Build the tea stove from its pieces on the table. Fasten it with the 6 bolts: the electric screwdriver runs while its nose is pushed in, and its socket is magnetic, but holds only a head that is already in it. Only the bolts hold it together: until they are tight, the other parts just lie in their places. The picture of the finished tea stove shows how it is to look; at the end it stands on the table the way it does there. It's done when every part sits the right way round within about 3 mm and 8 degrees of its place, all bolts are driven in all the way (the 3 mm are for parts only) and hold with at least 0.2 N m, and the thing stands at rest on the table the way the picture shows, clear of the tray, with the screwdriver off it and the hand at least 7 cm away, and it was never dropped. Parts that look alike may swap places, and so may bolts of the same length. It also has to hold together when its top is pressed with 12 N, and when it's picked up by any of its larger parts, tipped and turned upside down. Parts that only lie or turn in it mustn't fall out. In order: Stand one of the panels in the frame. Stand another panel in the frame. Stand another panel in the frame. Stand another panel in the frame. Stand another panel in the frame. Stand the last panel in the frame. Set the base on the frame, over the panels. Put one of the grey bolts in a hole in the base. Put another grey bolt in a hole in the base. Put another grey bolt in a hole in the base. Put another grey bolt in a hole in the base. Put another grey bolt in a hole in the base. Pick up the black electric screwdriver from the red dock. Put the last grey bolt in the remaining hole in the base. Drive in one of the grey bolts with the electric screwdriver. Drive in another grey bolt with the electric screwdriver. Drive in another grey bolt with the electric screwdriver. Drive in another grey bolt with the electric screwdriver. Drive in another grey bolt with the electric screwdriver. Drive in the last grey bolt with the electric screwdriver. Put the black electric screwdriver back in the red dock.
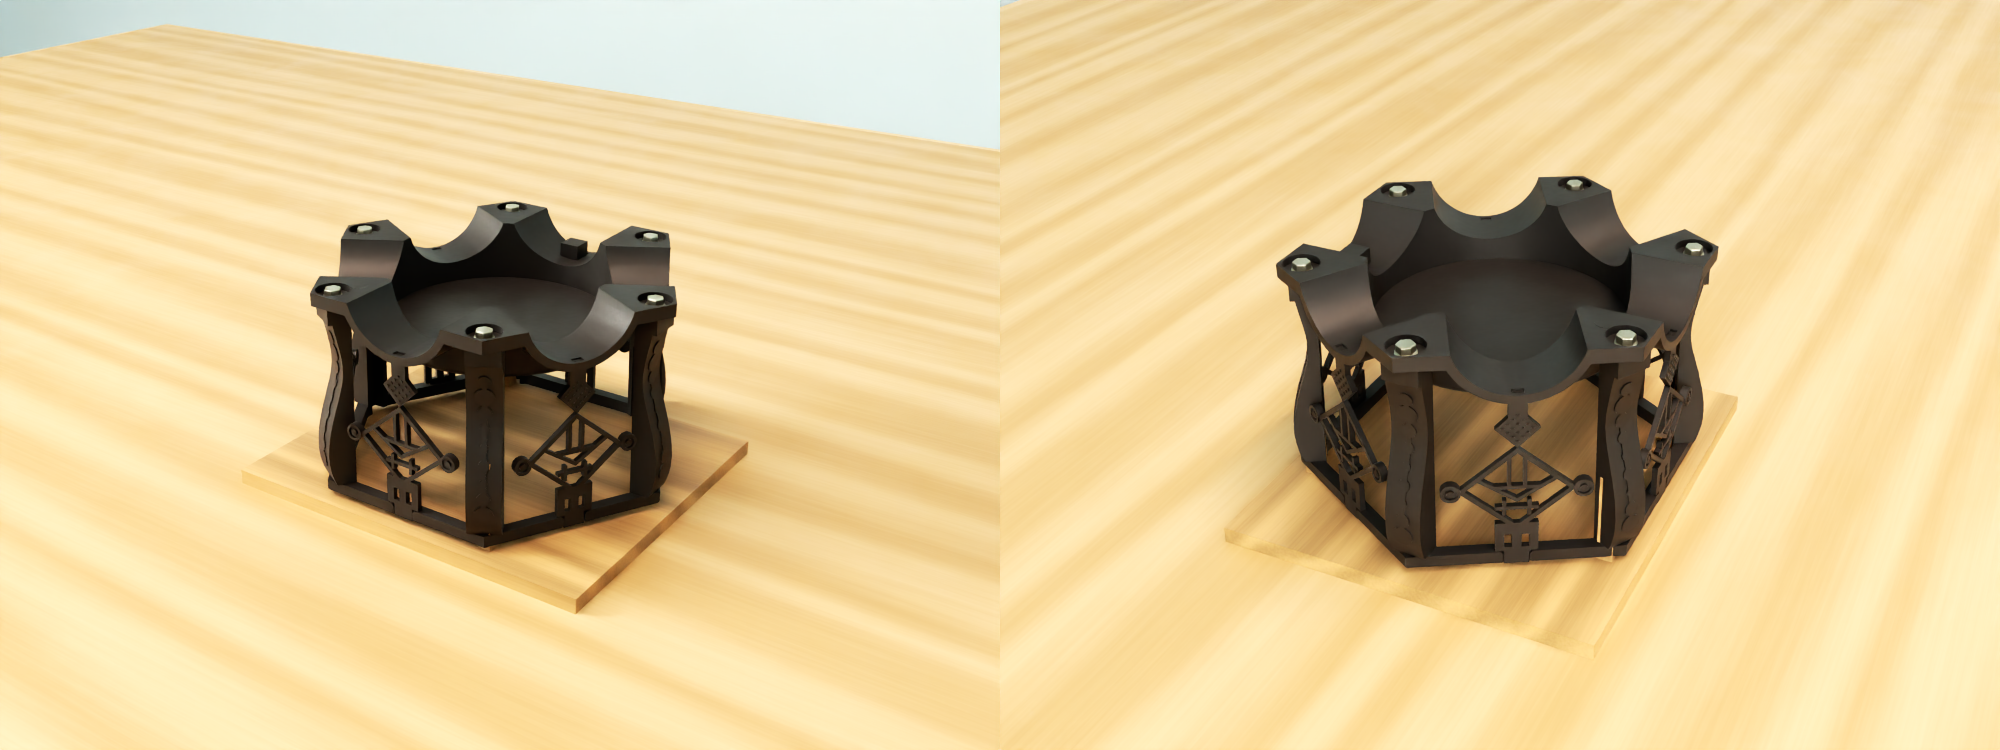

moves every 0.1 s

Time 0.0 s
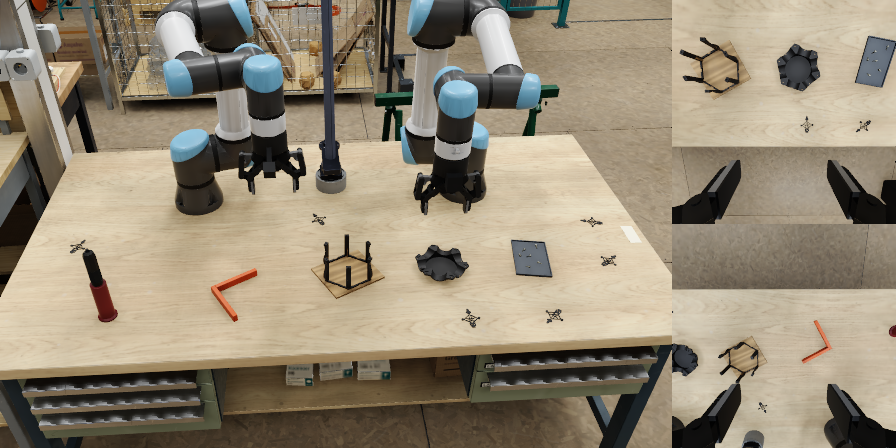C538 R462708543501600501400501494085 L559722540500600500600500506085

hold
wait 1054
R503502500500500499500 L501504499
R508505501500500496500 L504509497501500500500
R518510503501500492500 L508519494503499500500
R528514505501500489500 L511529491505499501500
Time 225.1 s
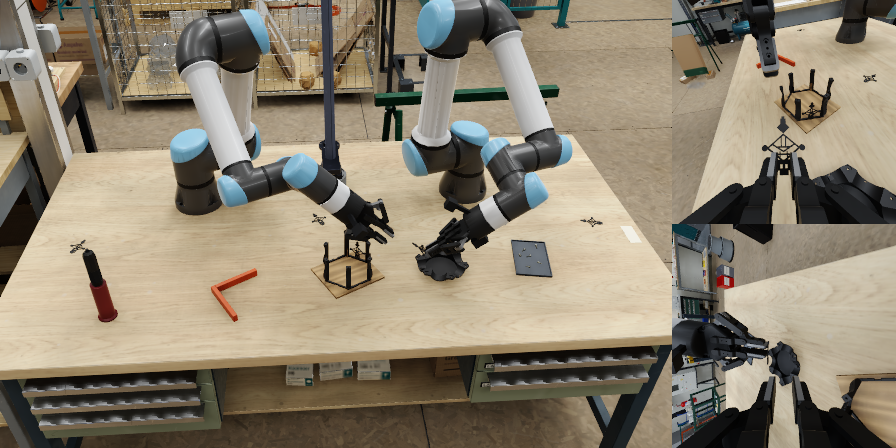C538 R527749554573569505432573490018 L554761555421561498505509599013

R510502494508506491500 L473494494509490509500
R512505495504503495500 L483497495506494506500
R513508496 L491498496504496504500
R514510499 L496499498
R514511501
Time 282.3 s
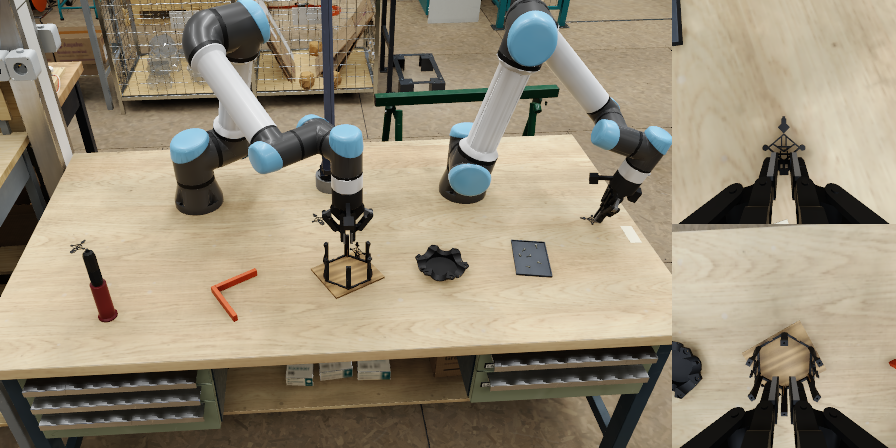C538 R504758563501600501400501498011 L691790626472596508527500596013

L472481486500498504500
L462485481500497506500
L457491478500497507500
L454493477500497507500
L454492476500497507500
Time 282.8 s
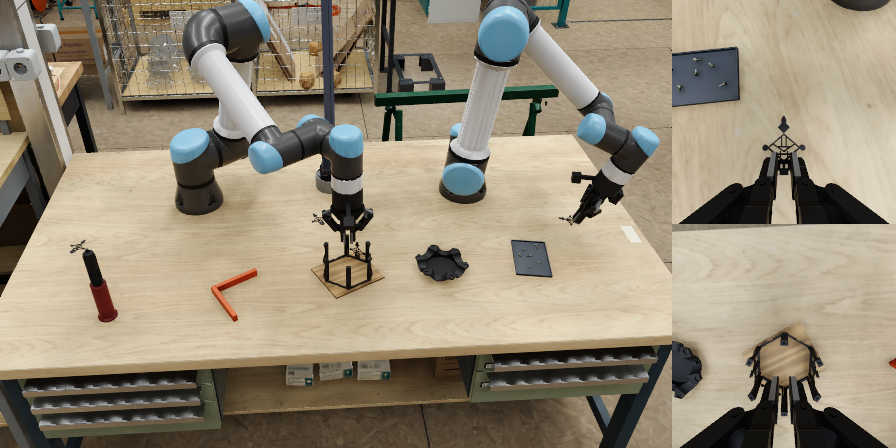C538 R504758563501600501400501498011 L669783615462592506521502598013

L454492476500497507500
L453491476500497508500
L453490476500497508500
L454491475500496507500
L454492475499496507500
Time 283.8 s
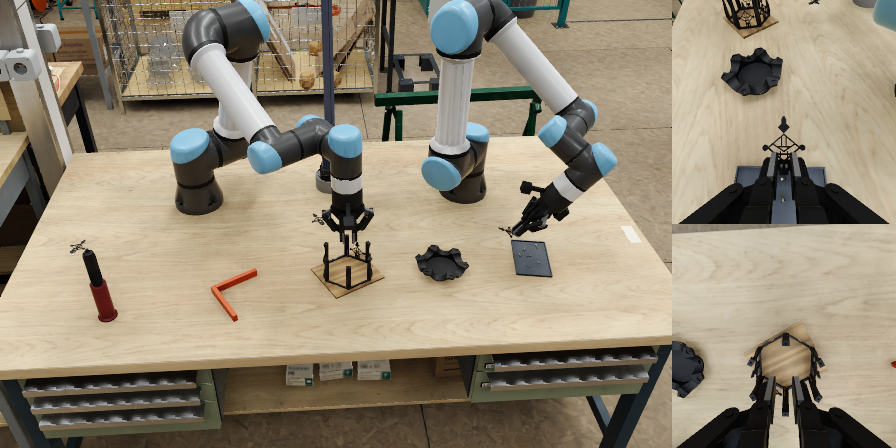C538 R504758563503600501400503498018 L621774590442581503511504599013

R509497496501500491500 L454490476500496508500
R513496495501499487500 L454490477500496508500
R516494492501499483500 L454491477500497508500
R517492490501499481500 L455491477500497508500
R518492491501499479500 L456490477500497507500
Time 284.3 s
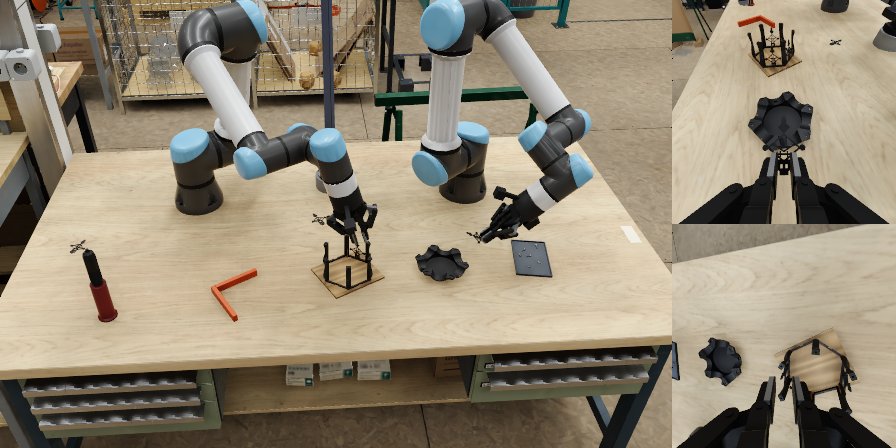C538 R511756560527596502404527497018 L596769578431573501505503600013

R519491491501500478500 L455490477500497507500
R519491491501500478500 L455491477500497508500
R520491490501499479500 L455491476500497508500
R519492490501499479500 L454490475500496508500
R519493491501499479500 L454491475500496508500
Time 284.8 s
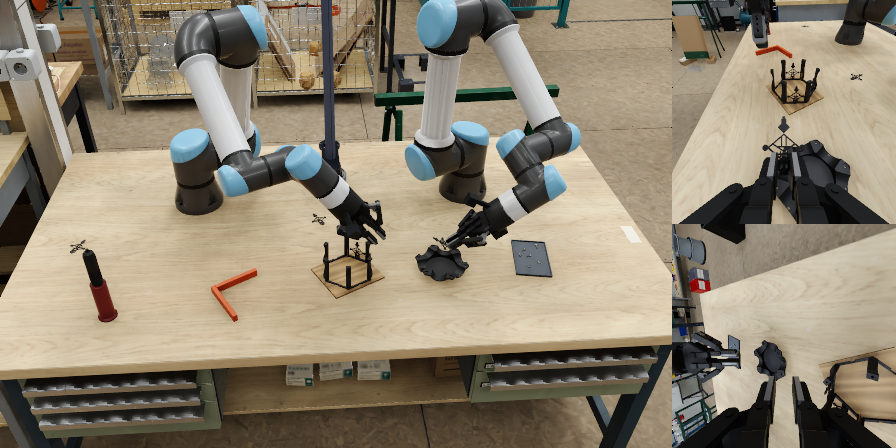C538 R523750554564577504423564497018 L568763563422563498499501600013

R517496493501499481500 L456491477500497508500
R516498495500500484500 L458492479501498507500
R515501496500500490500 L465493482500498506500
R515504498 L474495486500498505500
R514506499 L483496490500498504500
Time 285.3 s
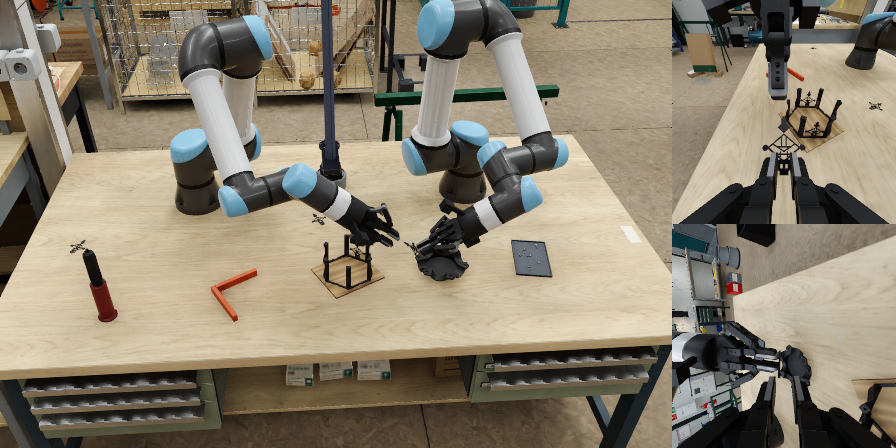C538 R531750552576564505436577497018 L550760554417555497496500600013

R512509500 L490498493
R512509500 L496499496
R511509501
R509508501 L500500500
R508508500
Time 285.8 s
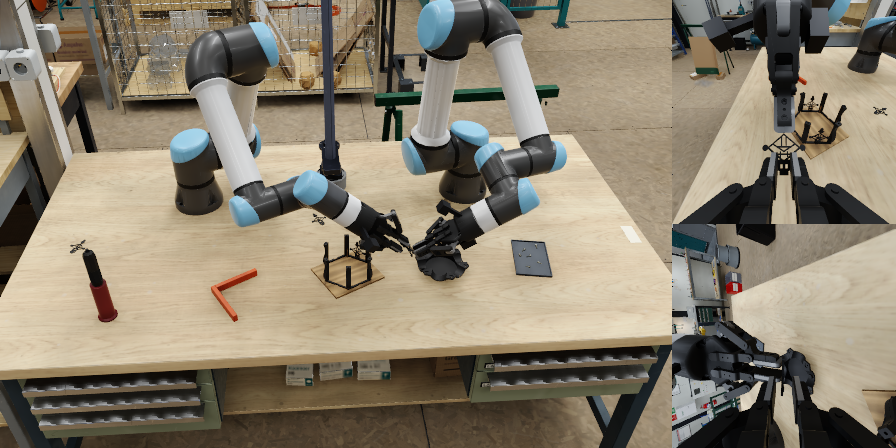C538 R536755552577564505436577497018 L548760553416554496495500600013

R506504500
R503503501
hold
hold
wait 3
R501500500
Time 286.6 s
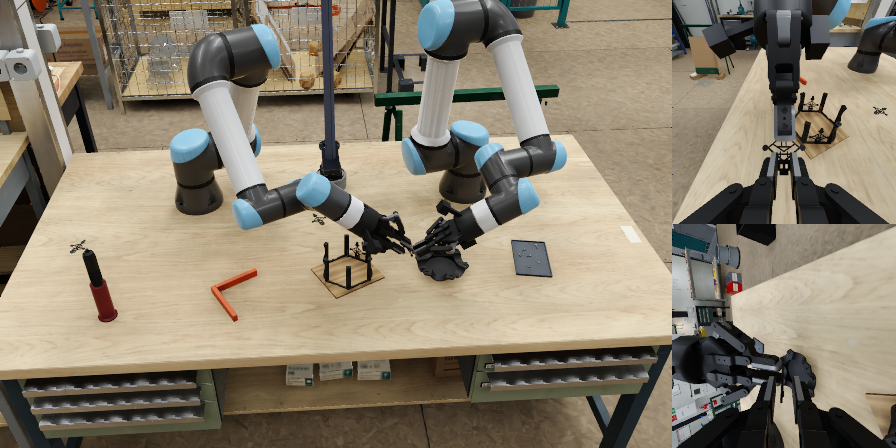C538 R538756552577564505436577496018 L548760553416554496495500600013

hold
R500500500
hold
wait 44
R500500500500500500493
R500499500
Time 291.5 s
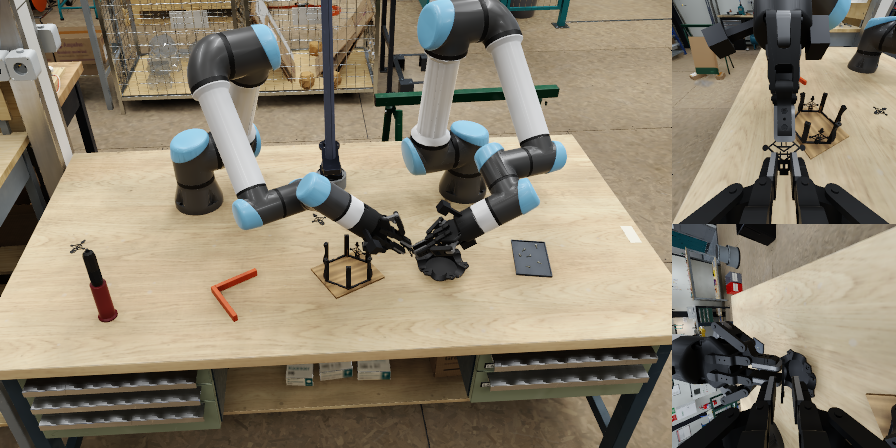C538 R538756552577564505436577496010 L548760553416554496495500600013

R501498500500500500490
hold
hold
hold
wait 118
L499501500500500500514
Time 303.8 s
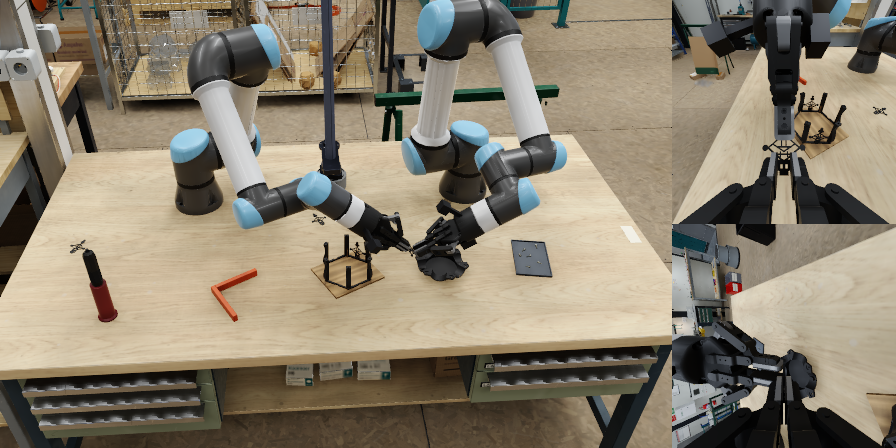C538 R538756552577564505436577496002 L548759553416554496495500600013

L499501500500500500507
hold
hold
R500500499
hold
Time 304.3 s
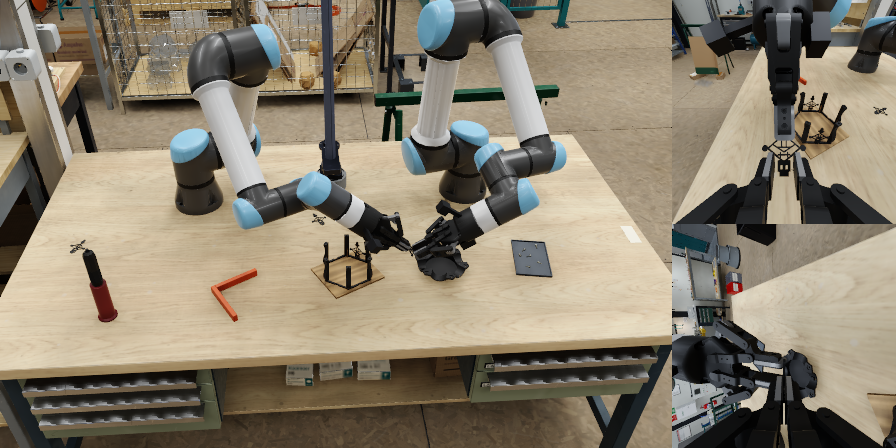C538 R539756552577564505436577496002 L548760553416554496495500600020

L501499500
L506496501
R499500501 L511493501
R495498505502502502500 L516489500
R489495510505504505500 L519488500
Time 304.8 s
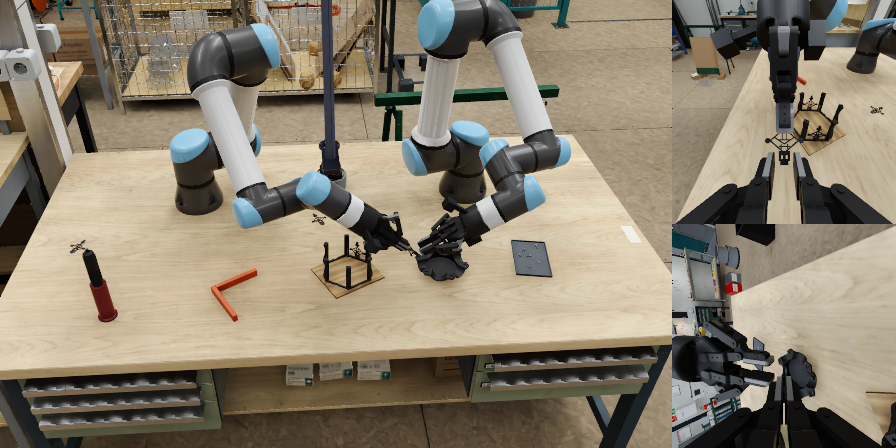C538 R538755553576564505436576498002 L552757553416554496495500600020

R480489517508508510500 L516490501
R472485524511512515500 L510494501
R466483529512516518500 L505497500
R463484531512517520500
R462483532512518520500
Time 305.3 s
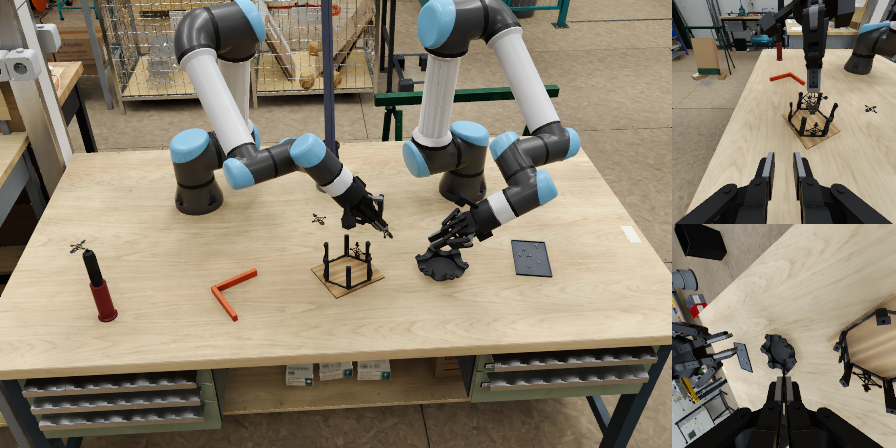C538 R522748566559581503422556529002 L557754553416554496495500600020

R462484533511519520500
R461494533509519520500
R460507533508520520500
R465524528507521520500
R472536522505521520500
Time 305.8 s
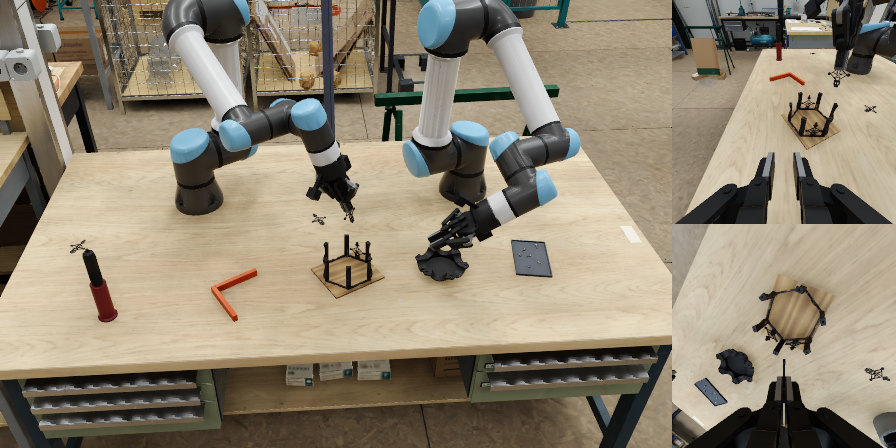C538 R504747582532595502425524561002 L557754553416554496495500600020

R479542517504521519500
R483542514502520517500
R489538507500515512500
R495534501500510508500
R499529496
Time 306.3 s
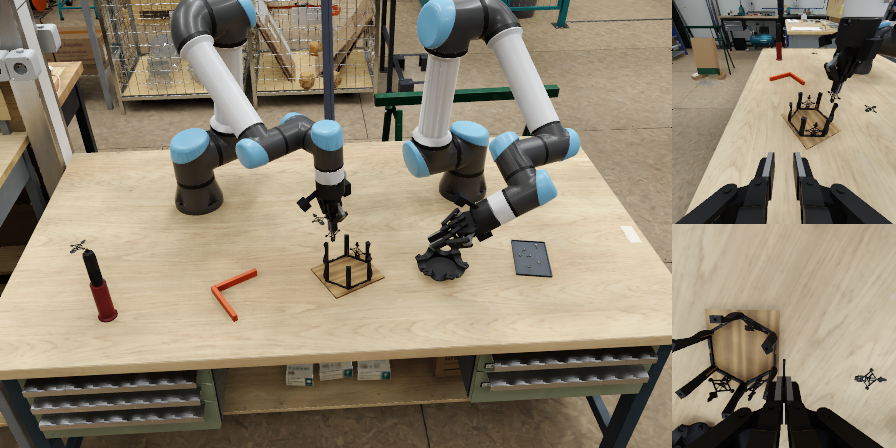C538 R494771589502600501447500585002 L557754553416554496495500600020

R502524493500501501500
R502517494
R502510496
R501504498
hold
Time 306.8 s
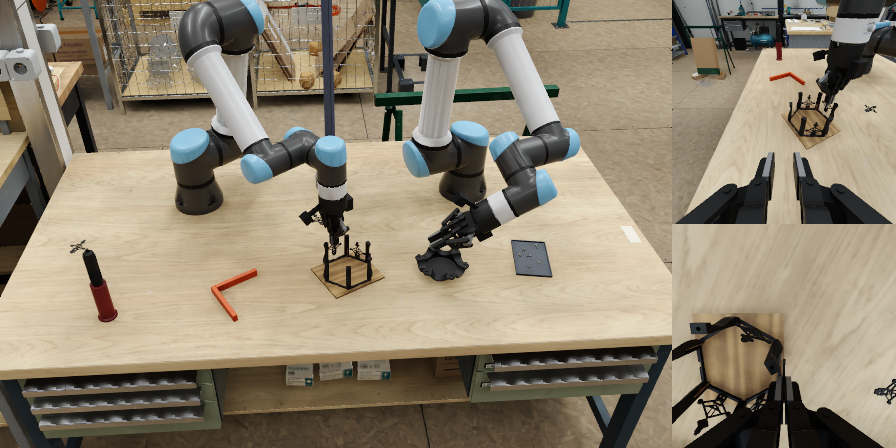C538 R495779586501600501448500586002 L557754553416554496495500600020

hold
hold
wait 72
R502501499499500500500
R503502498498500500500
R502502498498500500500
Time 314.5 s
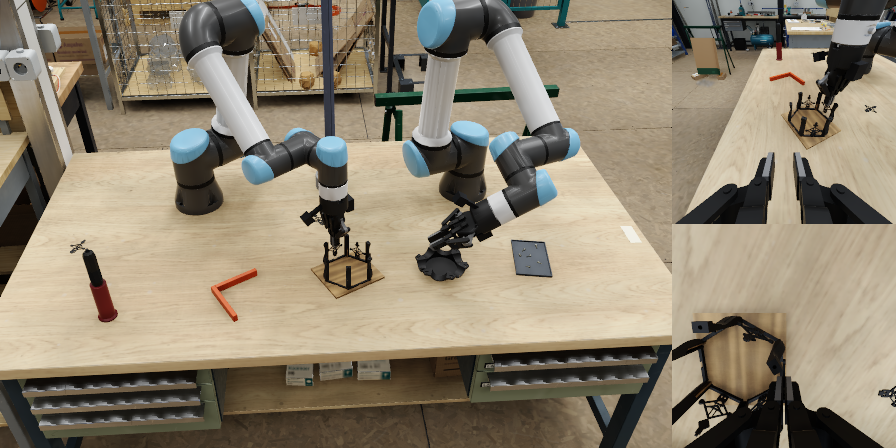C538 R496779586501600499448501585002 L557754553416554496495500600020

R501502498
R501503499
R500503500
R500502501
R500502501
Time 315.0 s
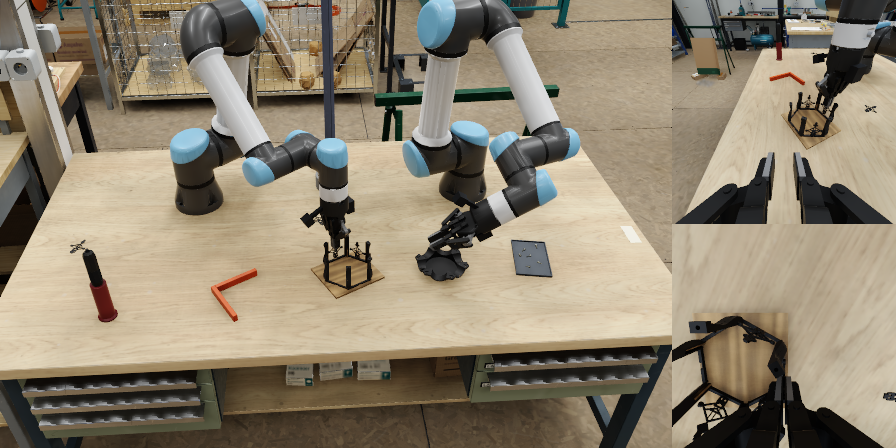C538 R496781586501600499448502585002 L557754553416554496495500600020

R500502500
R500502499
hold
R500501500
R500501499
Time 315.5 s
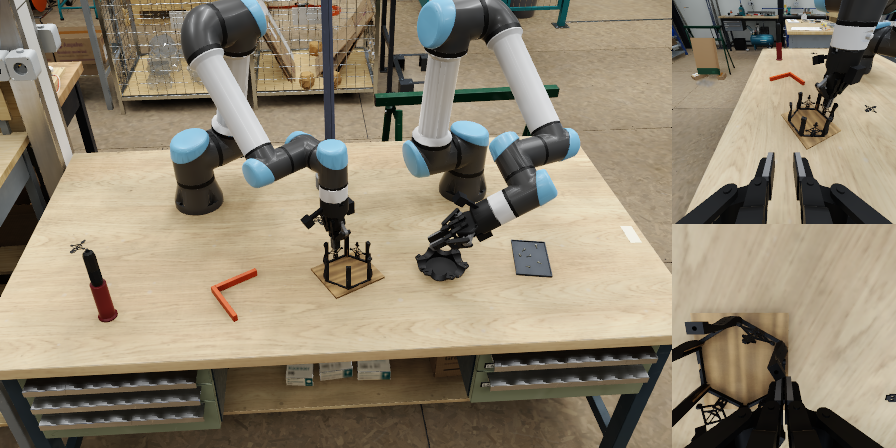C538 R496782585502600499448502585002 L557754553416554496495500600020

hold
R500501499
hold
R500502500
R500503500
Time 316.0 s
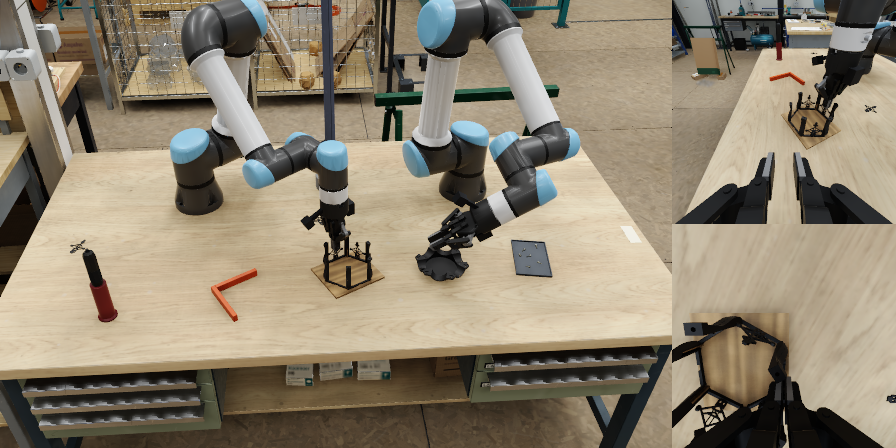C538 R496782585502600499448502585002 L557754553416554496495500600020

hold
R500500500
hold
hold
hold
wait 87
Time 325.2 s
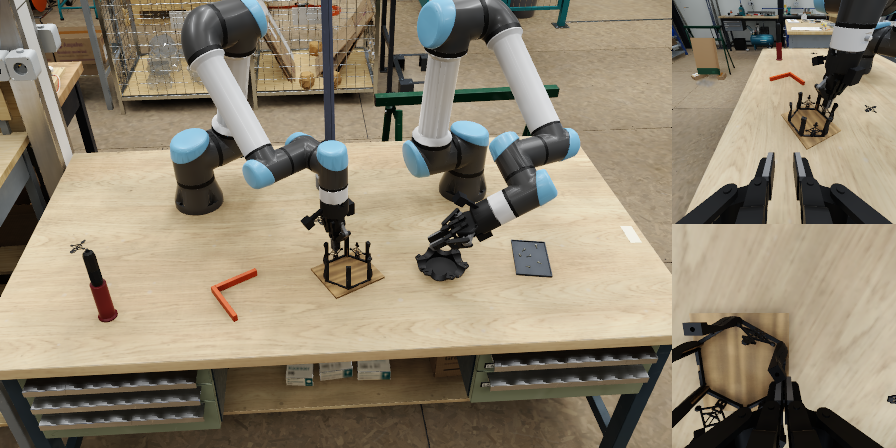C538 R496782585501600499448502585002 L557754553416554496495500600020

hold
hold
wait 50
R500500500500500500509
hold
hold
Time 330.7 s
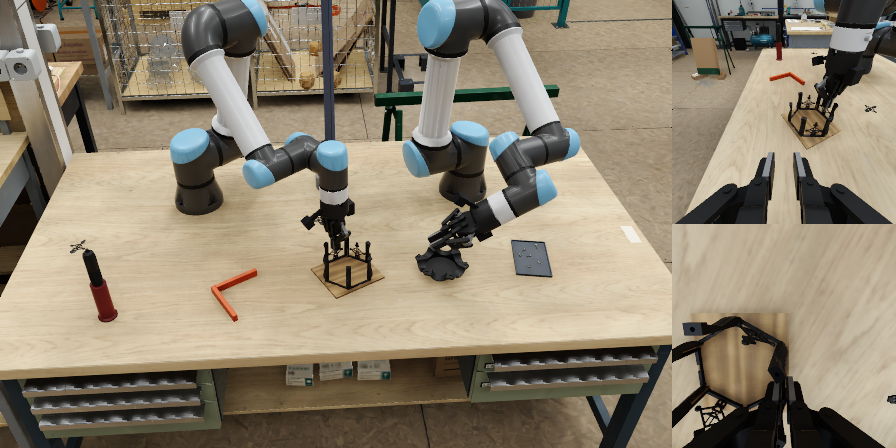C538 R496782585501600499448502585005 L557754553416554496495500600020

hold
hold
hold
R500500500500500500506
hold
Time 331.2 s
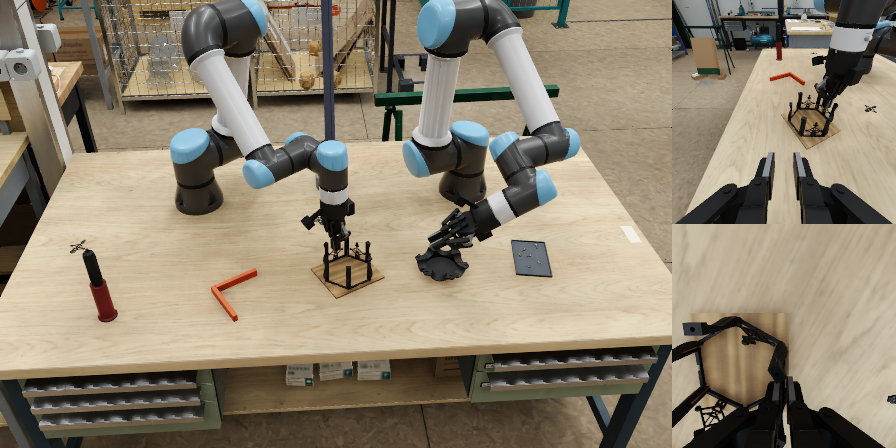C538 R496782585501600499448502585008 L557754553416554496495500600020

hold
hold
R500497500
R500491500
R499483501500499500509
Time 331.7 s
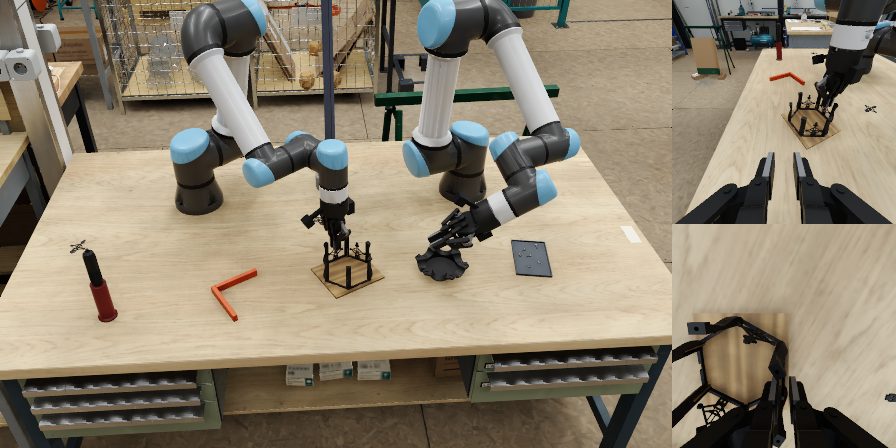C538 R496781585501600499448502585011 L557754553416554496495500600020

R497475503500497501500
R490472509502490501500
R481474517504479502500
R474476523506471503500
R473476526507468503500
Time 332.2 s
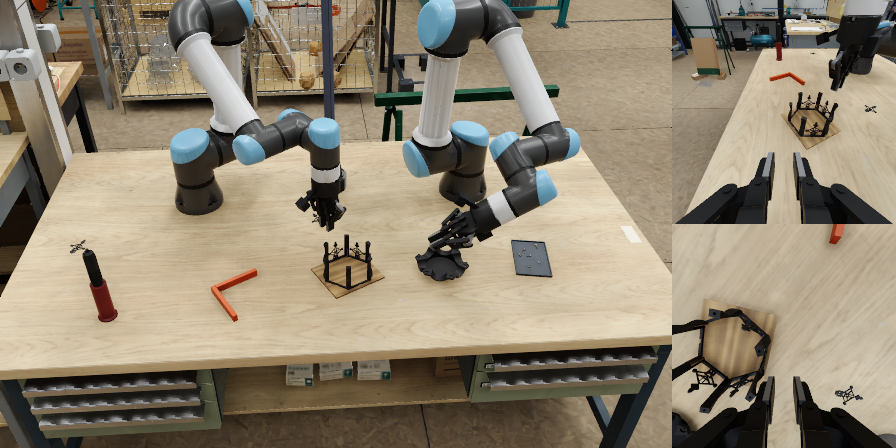C538 R490768591500600502430498572020 L557754553416554496495500600020

R474479530508467502500
R478487534508467502500
R485498538508467501500
R494511539509468500500
R502520538510468500500
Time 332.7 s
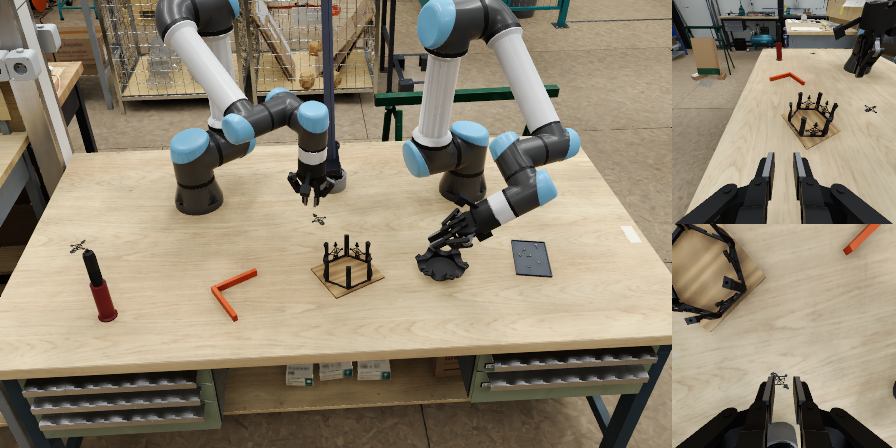C538 R479762609494599513402492517020 L557754553416554496495500600020

R506527536510468499500
R508529534510469498500
R509530532510469497500
R507528525508476496500
R505527516505485497500
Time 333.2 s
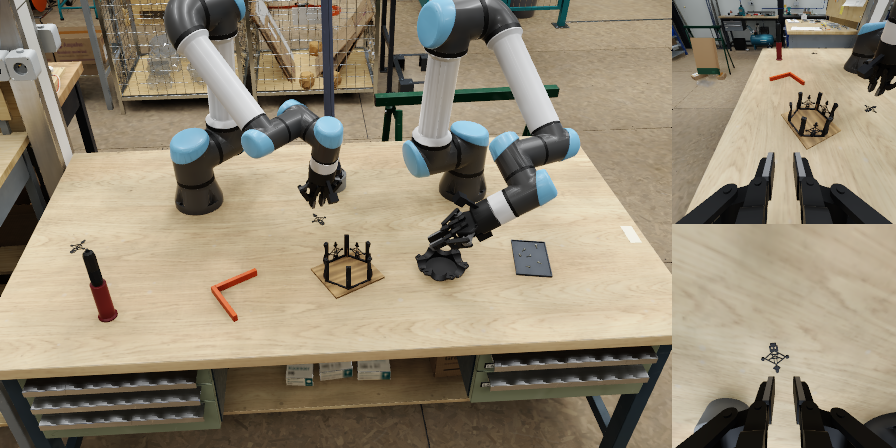C538 R483778628486596525410498455020 L557754553416554496495500600020

R503521508503494498500
R501514504501498499500
R501507501
hold
hold
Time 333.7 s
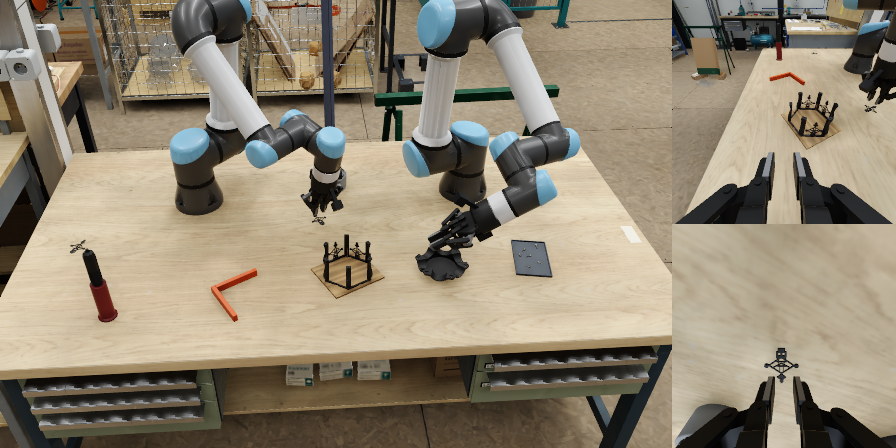C538 R484785631486595526413501450020 L557754553416554496495500600020

hold
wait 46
R501504499
R503510499
R504513499
R504513498
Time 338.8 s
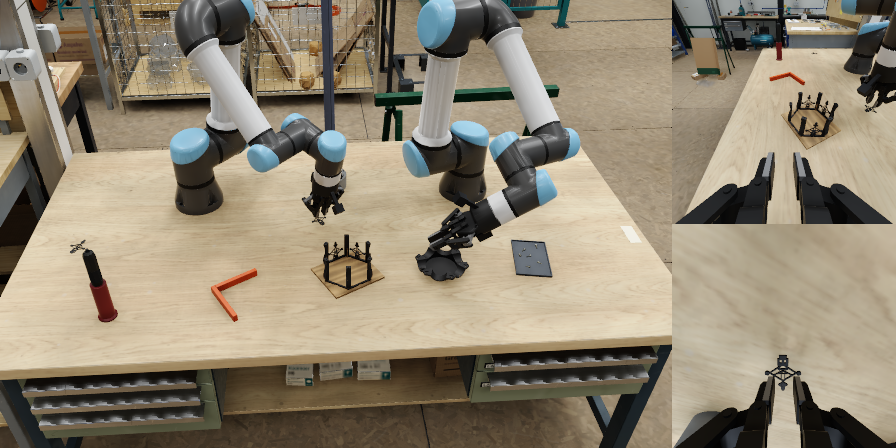C538 R485788630486595526413501450020 L557754553416554496495500600020

R502511498
R500508499
R500506499
R500506500
R500504500
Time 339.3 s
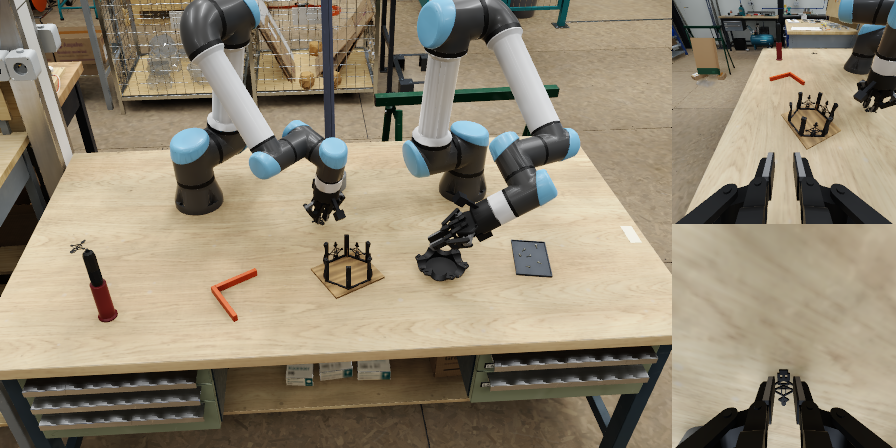C538 R485793630486595526413501450020 L557754553416554496495500600020

hold
R500500500500500500490
hold
hold
hold
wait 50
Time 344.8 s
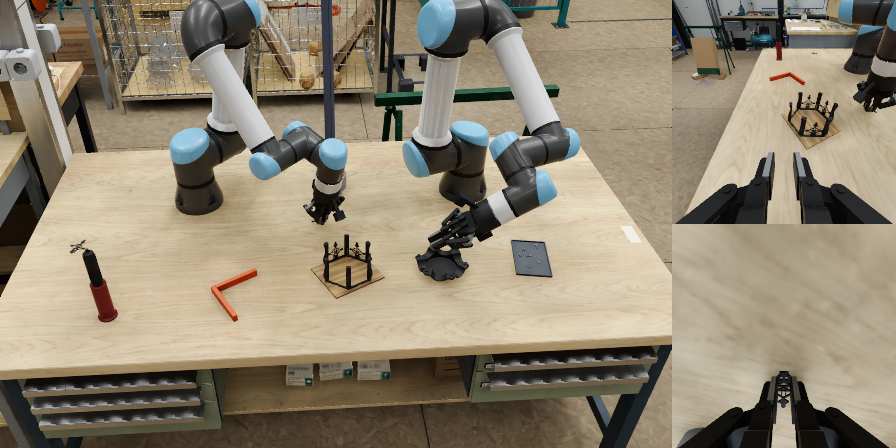C538 R485793630486595526413501450013 L557754553416554496495500600020

R500497499 L498500502499501500505
R500491498 L494499505497502500500
R499485496499505498500 L488498510492505499500
R497480493498514496500 L480498516487508498500
R497479490498522493500 L473497521483511497500
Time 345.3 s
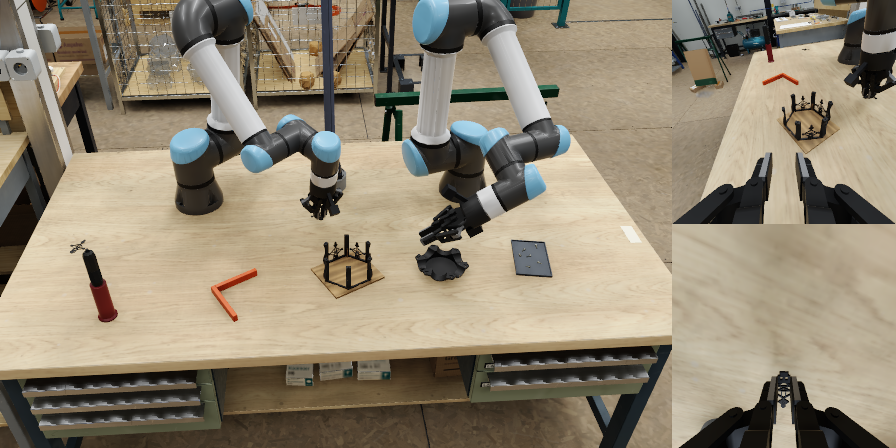C538 R484787628491596526409503459013 L552753557416555496503511599025

R497482487499528491500 L469496525480513497500
R496486486500531490500 L467495527479514497500
R496487485501532490500 L466496528479514497500
R497487485503531490500 L468497527479514496500
R497486484505531489500 L468497527479515496500
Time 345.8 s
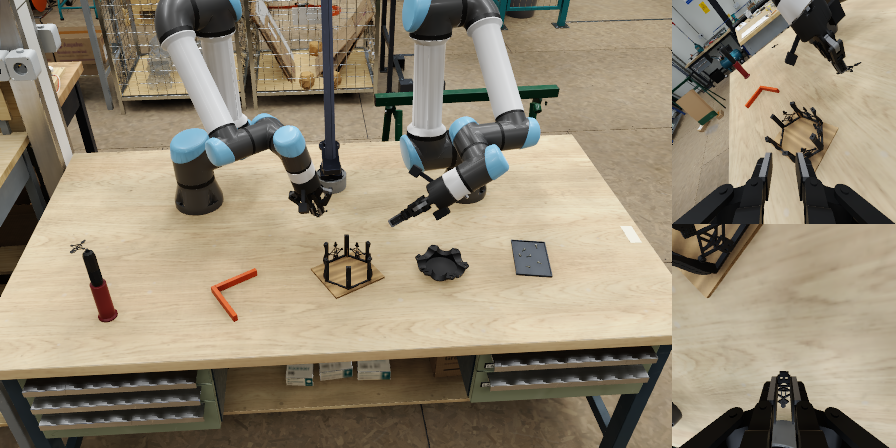C538 R483778619526594522405522521013 L533751573419559496532550580025

R497486484507531489500 L467497527479515497500
R497486484509531489500 L466497527479515497500
R497486485510530488500 L466496527480516497500
R496486486512529487500 L467496527480516497500
R496486486514527487500 L467496527480516497500
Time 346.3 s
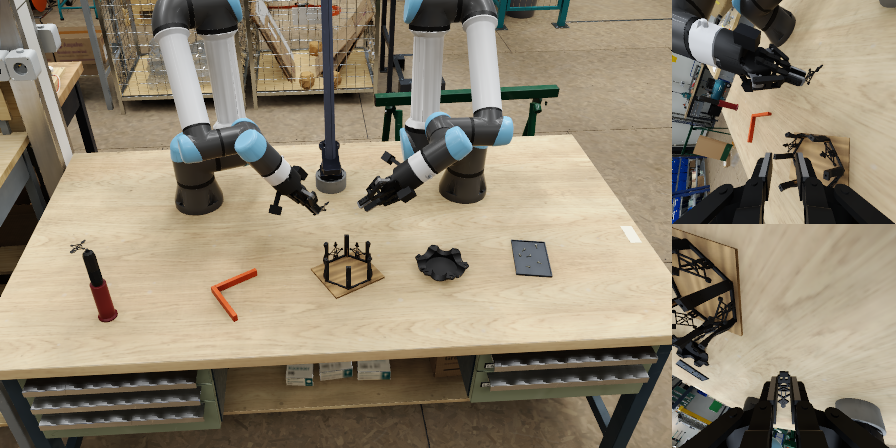C538 R481770611557581516438530573013 L514749588422562496555572543025

R496486485515526487500 L468497527481516498500
R496487484517525487500 L470497525482515498500
R496487483518524486500 L473498521483513498500
R497487484518522487500 L475501516487510499500
R497489487516518488500 L478505510493506499500
